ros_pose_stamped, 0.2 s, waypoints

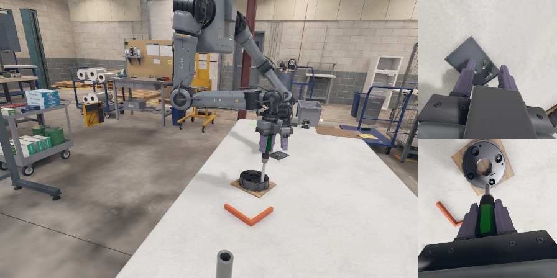R 372 -189 200, 0 0 -100, 60 80 0, 28. L 400 233 66, 15 -6 -99, 31 -95 10, 44. Base. Camera 525 -1080 549, -40 85 -34, 90 43 4
right_pose: {position: {x: 0.3718, y: -0.1885, z: 0.2001}, orientation: {x: -0.315, y: -0.949, z: -0.001, w: 0.002}}
right_gripper: {position: 0.0282}
left_pose: {position: {x: 0.4000, y: 0.2332, z: 0.0662}, orientation: {x: 0.984, y: 0.160, z: 0.070, w: 0.042}}
left_gripper: {position: 0.0443}
base: {forward: 0.0000, left: 0.0000, turn_left: 0.000}

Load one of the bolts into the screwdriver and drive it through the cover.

right_pose: {position: {x: 0.3713, y: -0.1888, z: 0.1966}, orientation: {x: -0.316, y: -0.949, z: 0.000, w: -0.001}}
right_gripper: {position: 0.0003}
left_pose: {position: {x: 0.3998, y: 0.2333, z: 0.0662}, orientation: {x: 0.984, y: 0.160, z: 0.069, w: 0.042}}
base: {forward: 0.0000, left: 0.0001, turn_left: 0.000}
